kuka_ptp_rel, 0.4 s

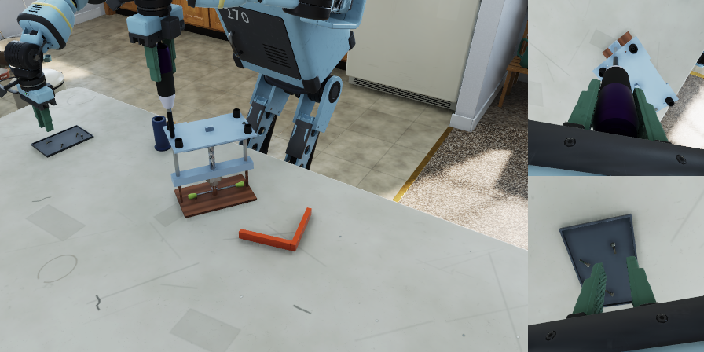R joints 115 26 -125 50 -65 65 18, 644 -311 60, 0 0 -100, 0 -100 0, 26. L joints 130 29 -89 73 100 -102 -34, 585 198 348, 0 -1 -100, -98 -20 0, 37. Torso joints 429. Base. Camera 1160 980 762, -61 -54 -58, -66 75 -1

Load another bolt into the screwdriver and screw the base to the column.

L: PTP_REL {A1 -0.09, A2 0.04, A3 -0.01, A4 0.09, A5 -0.05, A6 0.08, A7 0.04}
L: GRIP(0.7)
